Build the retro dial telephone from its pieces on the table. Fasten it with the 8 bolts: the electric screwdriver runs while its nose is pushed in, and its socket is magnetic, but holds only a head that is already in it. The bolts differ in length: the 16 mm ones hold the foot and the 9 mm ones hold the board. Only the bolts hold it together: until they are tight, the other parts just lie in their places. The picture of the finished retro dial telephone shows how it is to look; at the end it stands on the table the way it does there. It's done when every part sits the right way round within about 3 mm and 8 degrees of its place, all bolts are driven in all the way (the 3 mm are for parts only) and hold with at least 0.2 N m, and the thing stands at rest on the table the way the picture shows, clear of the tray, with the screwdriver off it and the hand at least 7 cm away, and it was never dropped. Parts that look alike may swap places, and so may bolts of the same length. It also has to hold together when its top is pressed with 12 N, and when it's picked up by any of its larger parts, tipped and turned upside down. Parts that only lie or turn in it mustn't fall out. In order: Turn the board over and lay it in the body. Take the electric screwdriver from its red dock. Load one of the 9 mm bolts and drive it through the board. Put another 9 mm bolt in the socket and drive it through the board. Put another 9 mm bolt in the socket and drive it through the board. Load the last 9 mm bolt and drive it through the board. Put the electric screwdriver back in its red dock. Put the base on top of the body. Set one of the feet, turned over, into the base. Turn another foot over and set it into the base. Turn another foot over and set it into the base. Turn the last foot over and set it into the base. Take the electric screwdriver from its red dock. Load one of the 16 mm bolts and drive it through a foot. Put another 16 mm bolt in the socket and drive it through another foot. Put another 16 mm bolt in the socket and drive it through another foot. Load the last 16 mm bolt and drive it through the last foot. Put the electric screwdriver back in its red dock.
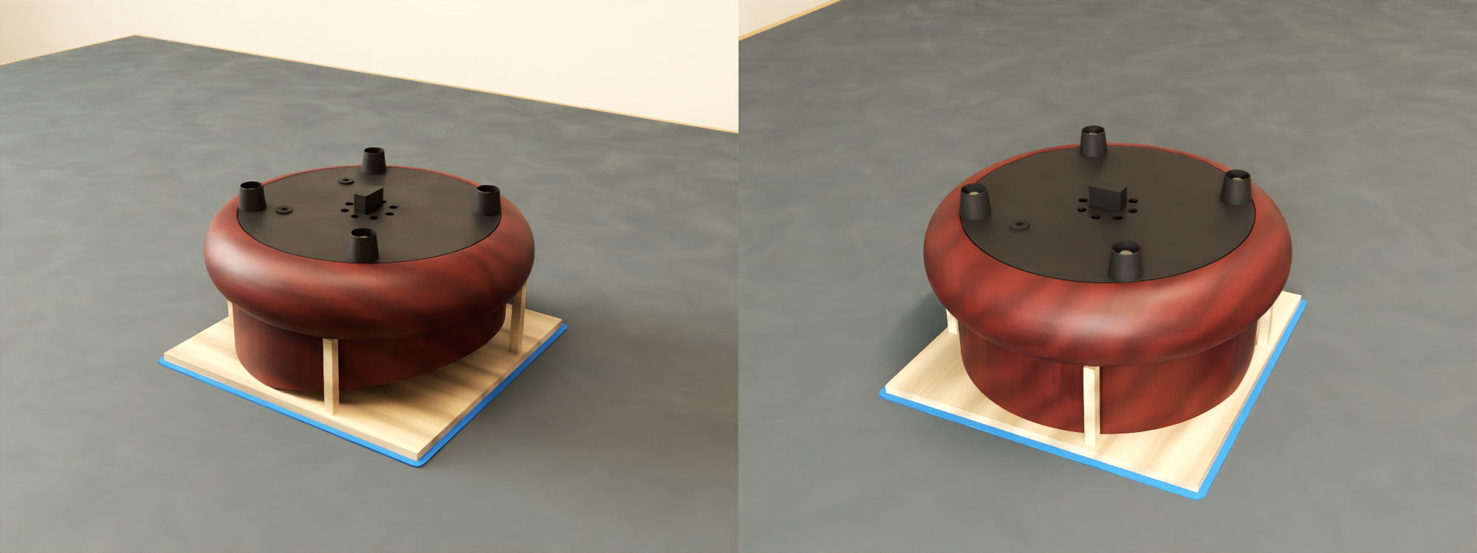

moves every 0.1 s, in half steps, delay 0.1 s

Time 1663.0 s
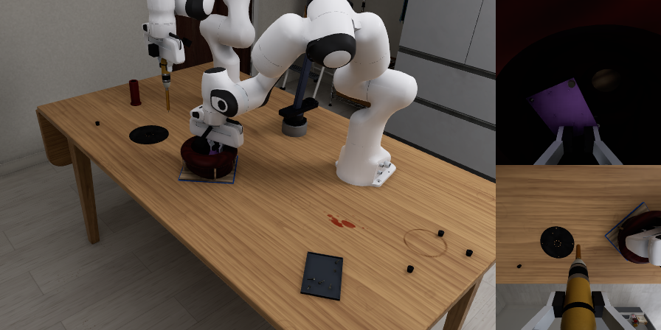C532 R433643632500600499566500425030e494551727 L479701592501600500414501551012e555577540

hold
hold
hold
hold
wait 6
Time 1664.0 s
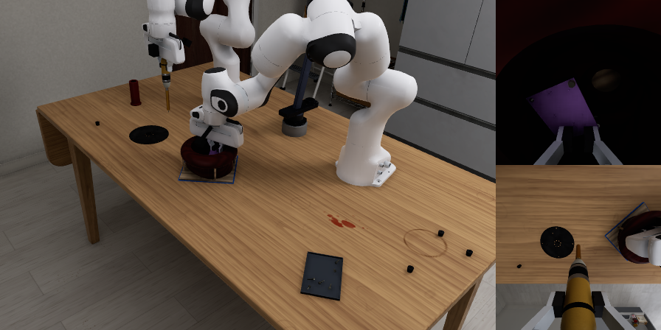C532 R433643632500600499566500425030e494551727 L479701592501600500414501551012e555577540

hold
hold
hold
hold
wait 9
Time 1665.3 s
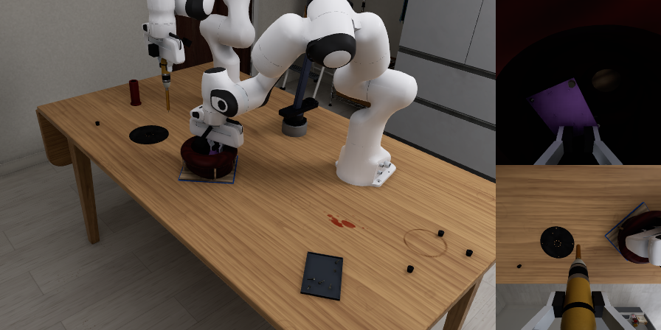C532 R433643632500600499566500425030e494551727 L479701592501600500414501551012e555577540

hold
hold
hold
hold
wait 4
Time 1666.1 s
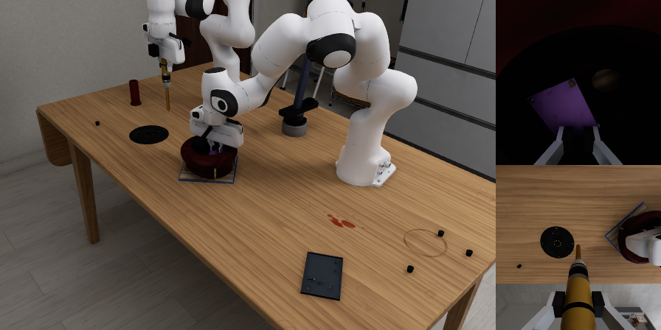C532 R433643632500600499566500425030e494551727 L479701592501600500414501551012e555577540

hold
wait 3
L494500505501498502504
hold
hold
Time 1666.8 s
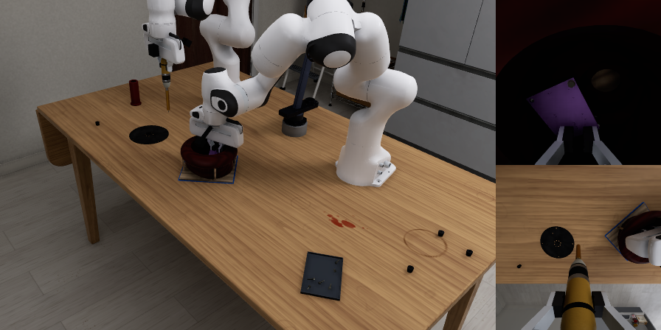C532 R433643632500600499566500425030e494551727 L479700592501600500414501551007e555577540

hold
L500502500
hold
hold
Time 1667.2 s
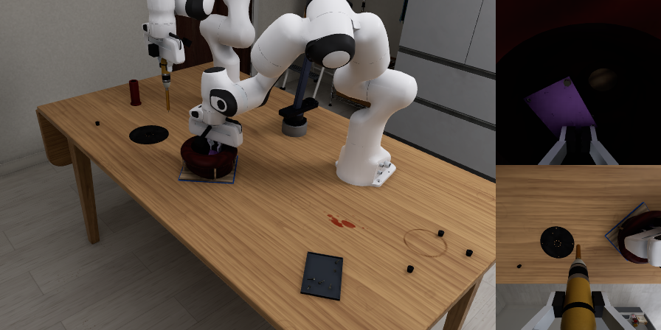C532 R433643632500600499566500425030e494551727 L478700592501600500414500551006e554578540

hold
hold
hold
hold
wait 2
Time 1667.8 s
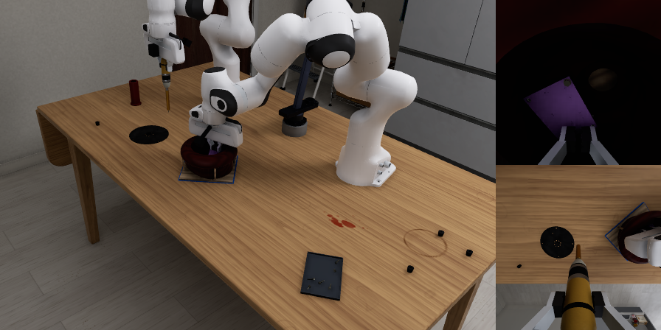C532 R433643632500600499566500425030e494551727 L478700592501600500414500551006e554578540

hold
hold
hold
hold
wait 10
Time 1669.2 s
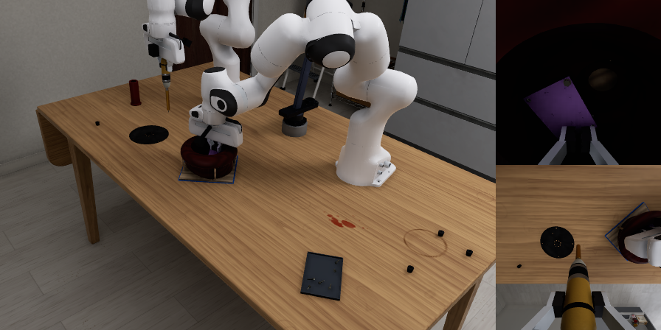C532 R433643632500600499566500425030e494551727 L478700592501600500414500551006e554578540

hold
hold
hold
hold
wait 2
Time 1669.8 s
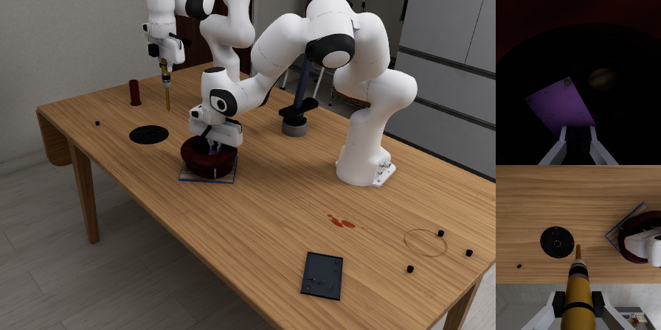C532 R433643632500600499566500425030e494551727 L478700592501600500414500551006e554578540

hold
hold
hold
hold
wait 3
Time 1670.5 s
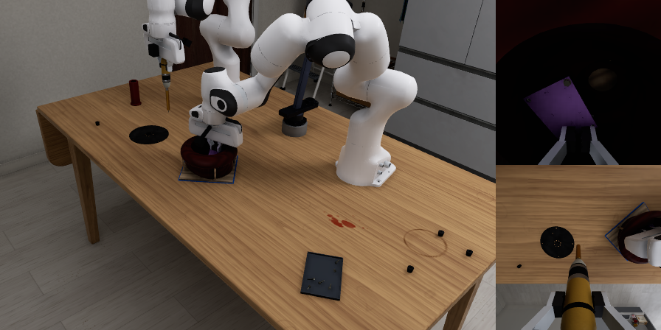C532 R433643632500600499566500425030e494551727 L478700592501600500414500551006e554578540

hold
hold
hold
hold
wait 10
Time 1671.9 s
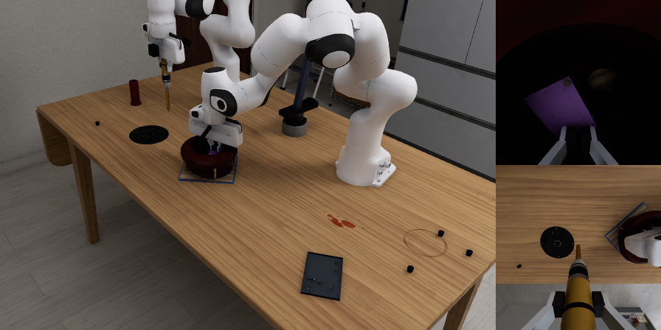C532 R433643632500600499566500425030e494551727 L478700592501600500414500551006e554578540

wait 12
L500500500
L500496500
L502490499
L500484497
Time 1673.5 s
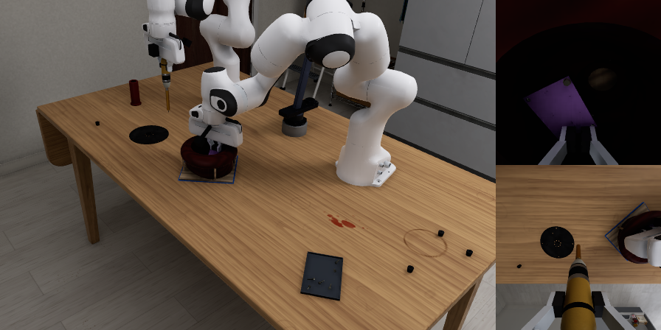C532 R433643632500600499566500425030e494551727 L478700593501600500414500551006e554578540

L499476496
L498468497
L498464494
L498464494
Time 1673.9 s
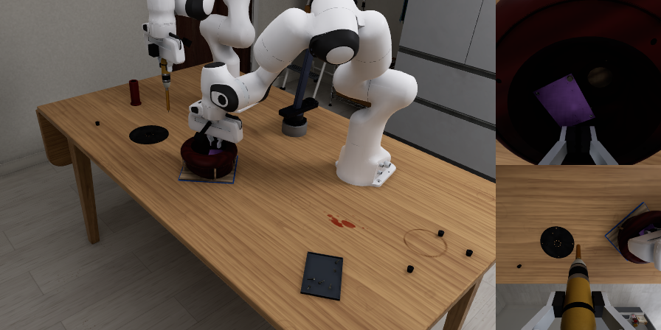C532 R433643632500600499566500425030e494551727 L478695592500600500414500551006e557575540

L500464493
L498464494
L496470495
hold
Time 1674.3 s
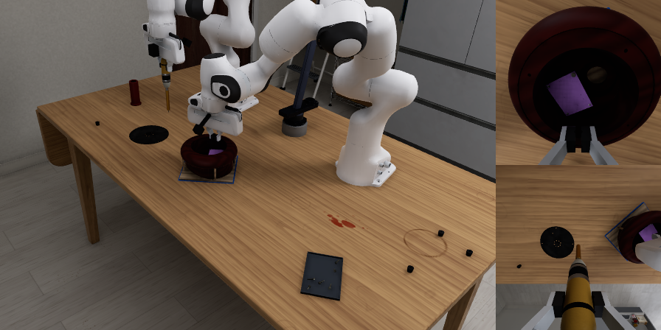C532 R433643632500600499566500425030e494551727 L478688590500600500414500551006e562571541

hold
L502500499
hold
hold
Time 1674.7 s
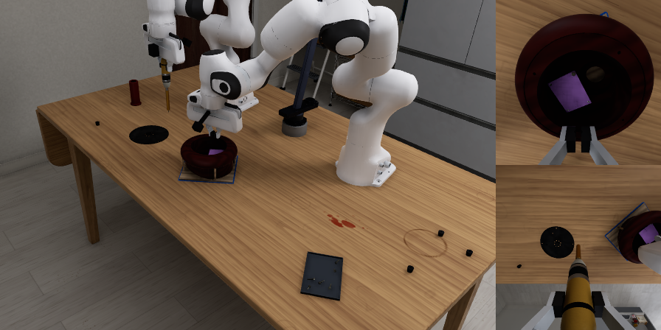C532 R433643632500600499566500425030e494551727 L478686590501600500414500551006e563570541

hold
hold
hold
hold
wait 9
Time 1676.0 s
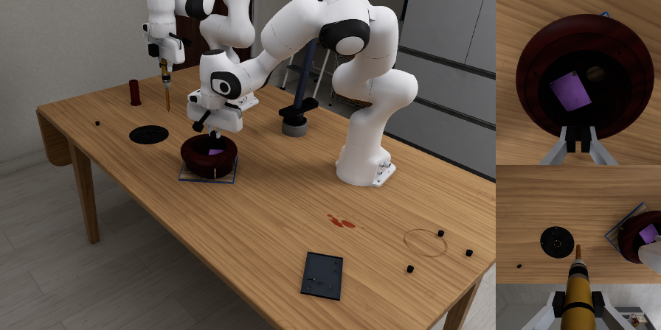C532 R433643632500600499566500425030e494551727 L478686590501600500414500551006e563570541

hold
hold
hold
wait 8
Le498494511
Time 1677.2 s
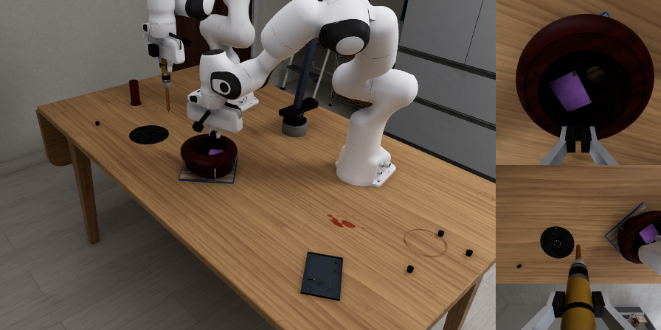C532 R433643632500600499566500425030e494551727 L478686590501600500414500551006e563570541

Le498478541
Le499466566
Le499466573
L500500500e502470569
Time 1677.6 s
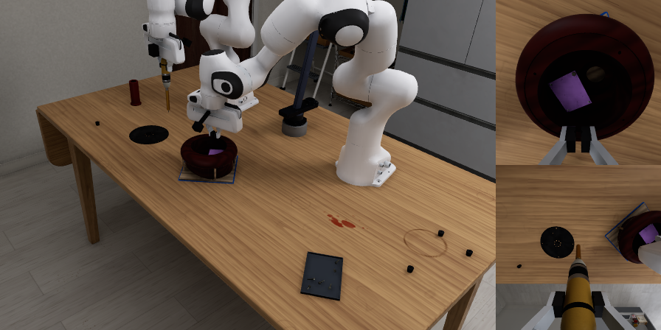C532 R433643632500600499566500425030e494551727 L478686590501600500414500551006e563566549

Le502476566
Le503480560
Le504484555
Le503488550
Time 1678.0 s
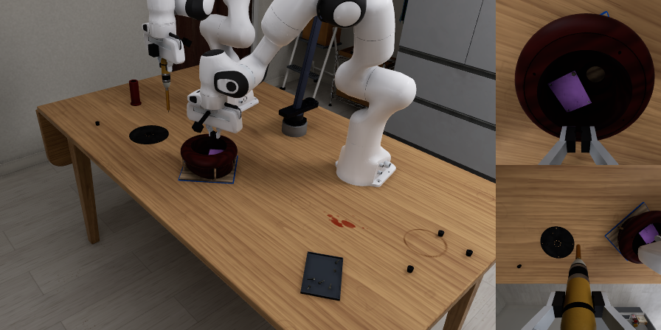C532 R433643632500600499566500425030e494551727 L478686590501600501414500551006e564561562

Le504490545
Le502492536
hold
hold
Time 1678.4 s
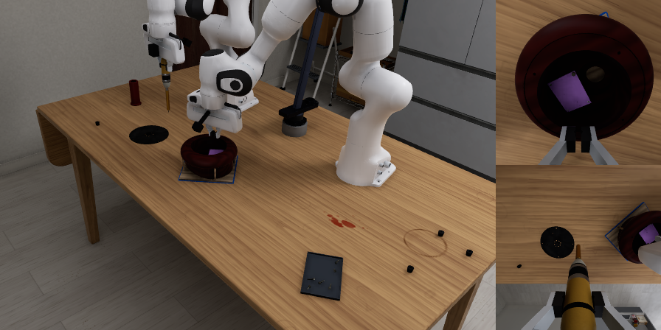C532 R433643632500600499566500425030e494551727 L478686590501600501414500551006e564559571

hold
hold
hold
hold
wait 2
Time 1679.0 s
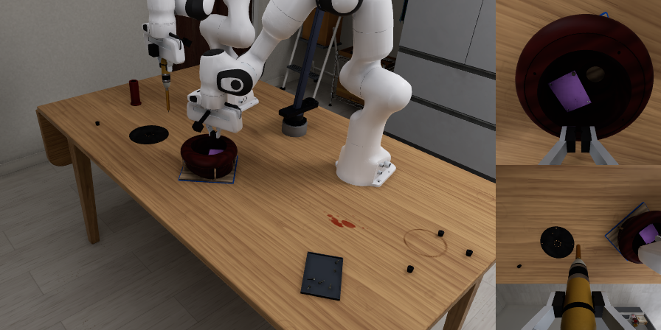C532 R433643632500600499566500425030e494551727 L478686590501600500414500551006e564559572

hold
hold
hold
hold
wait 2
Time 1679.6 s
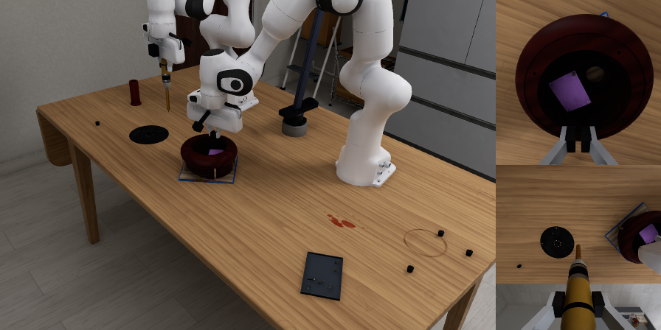C532 R433643632500600499566500425030e494551727 L478686590501600500414500551006e564559572

hold
hold
hold
hold
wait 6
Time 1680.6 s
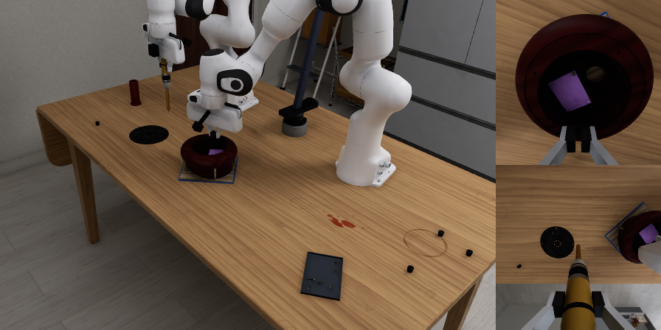C532 R433643632500600499566500425030e494551727 L478686590501600500414500551006e564559572

hold
hold
hold
hold
hold
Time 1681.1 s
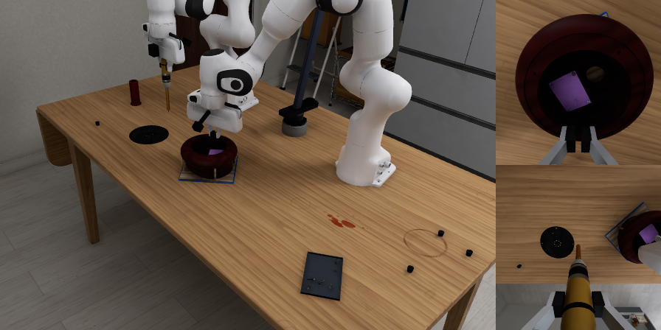C532 R433643632500600499566500425030e494551727 L478686590501600500414500551006e564559572

hold
hold
hold
hold
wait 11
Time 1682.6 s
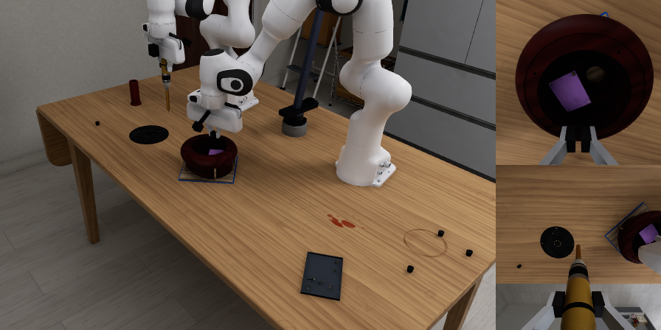C532 R433643632500600499566500425030e494551727 L478686590501600500414500551006e564559572

hold
hold
hold
hold
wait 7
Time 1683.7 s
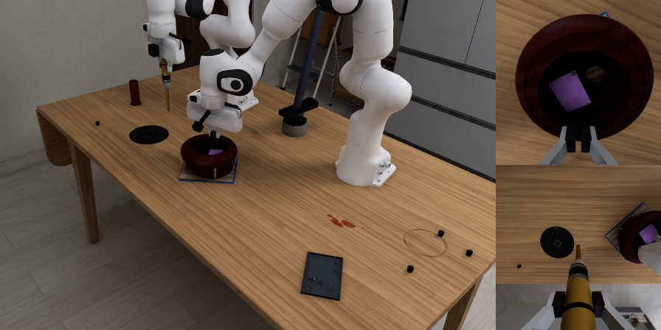C532 R433643632500600499566500425030e494551727 L478686590501600500414500551006e564559572

hold
hold
hold
hold
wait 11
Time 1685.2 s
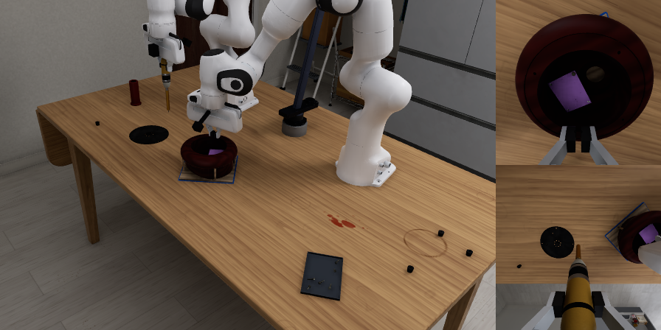C532 R433643632500600499566500425030e494551727 L478686590501600500414500551006e564559572

hold
hold
hold
hold
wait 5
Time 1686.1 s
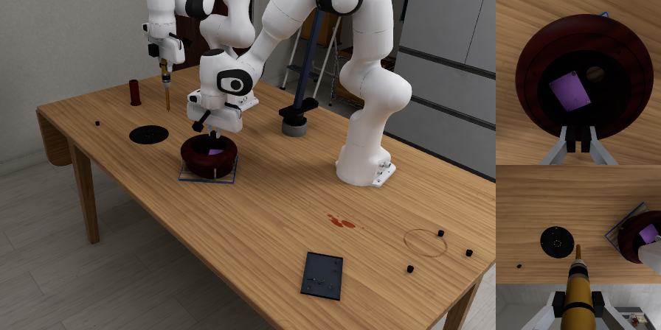C532 R433643632500600499566500425030e494551727 L478686590501600500414500551006e564559572

hold
hold
hold
hold
hold
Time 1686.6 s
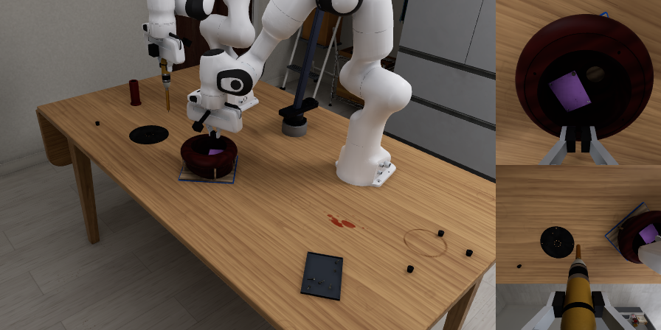C532 R433643632500600499566500425030e494551727 L478686590501600500414500551006e564559572

hold
hold
hold
hold
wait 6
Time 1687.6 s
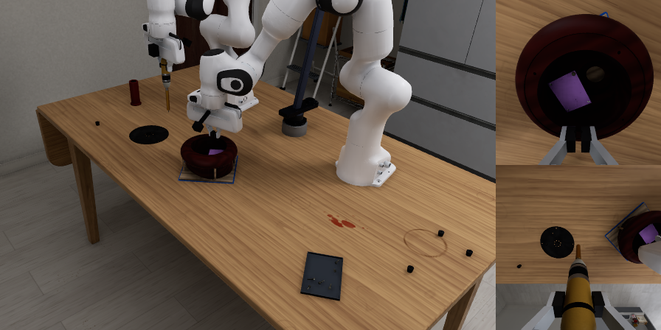C532 R433643632500600499566500425030e494551727 L478686590501600500414500551006e564559572

hold
hold
hold
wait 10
R505498496 L500496497
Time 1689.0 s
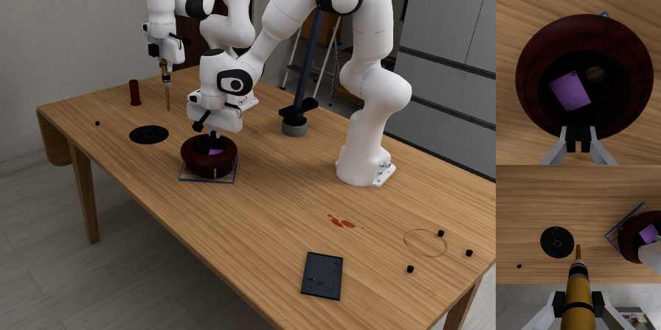C532 R433643632500600499566500425030e494551727 L478686590501600500414500551006e564559572

R521496482 L502484489
R540494467 L508474474
R560490450 L519472448500496500500
R573486441 L530478423500490500500
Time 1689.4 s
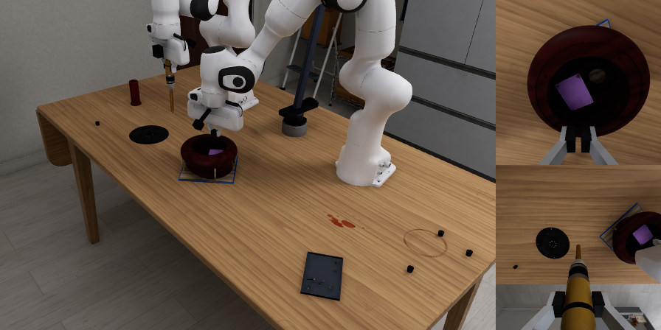C532 R438642628500600500566500425030e494551726 L479682586500600500414500551006e567557572

R578486434 L539484408502486499500
R578490434 L547486405502486499503
R578492434 L551490407500486500500
R579494436 L555494409500486500500
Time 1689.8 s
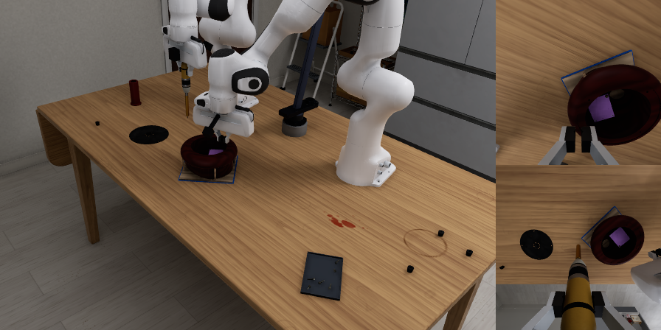C532 R454640614499600500566500425030e493550721 L487679567500600501409500543007e576554574

R579498436 L557500410502486499500
R580504437 L559502411502484499500
R580514440 L560504413500484500500
R574522445 L560504413499486498500
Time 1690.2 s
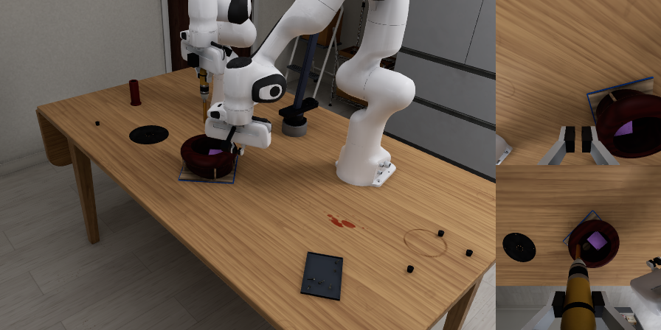C532 R471640600499600499566500425030e490550713 L499679549500600503405499533007e583552576

R559530458 L561506412499486498500
R541534472 L563510413500486497500
R523532488 L562512416502486499500
R510528497 L563514418502484499500
